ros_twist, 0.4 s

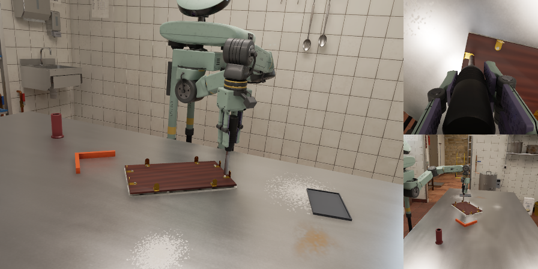R 671 306 148, -7 -1 -100, 76 -64 -4, 34. Base. Camera 1494 492 403, -91 -30 -29, -34 94 8

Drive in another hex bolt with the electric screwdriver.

twist: {linear: {x: 0.001, y: -0.001, z: -0.009}, angular: {x: 0.00, y: 0.00, z: 0.00}}
gripper: {position: 0.000}
cmd_vel: {linear: {x: 0.000, y: 0.000}, angular: {z: 0.000}}
